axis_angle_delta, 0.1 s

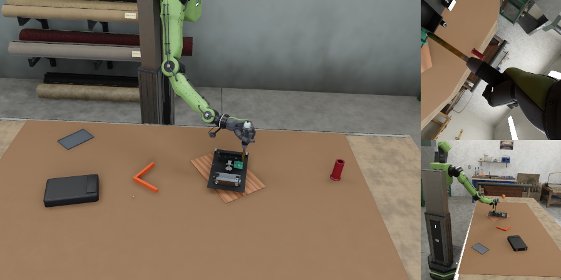R 575 -555 974, 69 -72 -5, 72 69 -3, 0, tips 35 64 103, 20 38 67, 6 37 67, -9 35 60. Base. Camera 772 -1868 1953, -22 77 -60, 95 31 4

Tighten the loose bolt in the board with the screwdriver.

position: 0.0 0.0 0.0; thumb: -0.1 0.1 0.0; index: 0.1 0.7 -0.9; middle: 0.0 0.9 -0.8; ring: -0.1 0.9 -0.7
base: 0.0 0.0 0.0
